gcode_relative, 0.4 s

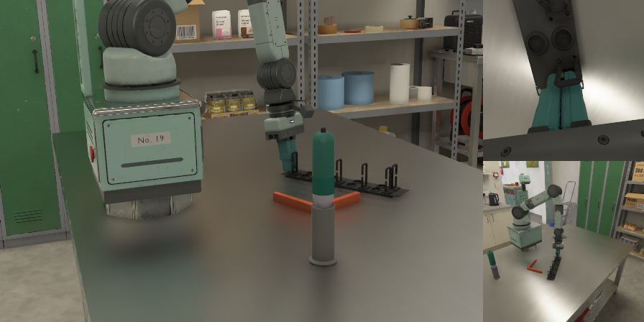R 365 77 25, 9 -14 -99, -85 -53 0, 6. Camera -203 -1332 449, 29 92 -26, 95 -31 -3

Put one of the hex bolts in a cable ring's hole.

G91 G1 X0.0 Y0.0 Z0.0 A0.0 B0.0 C0.0 S21.0
